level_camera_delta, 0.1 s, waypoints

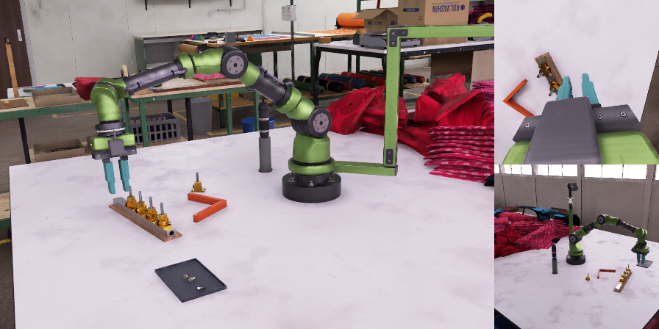R -318 402 1211, 6 99 -15, -90 -1 -44, 22. Camera 540, -1 29 96, 100 4 0

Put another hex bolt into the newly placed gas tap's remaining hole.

R534506435499516501500
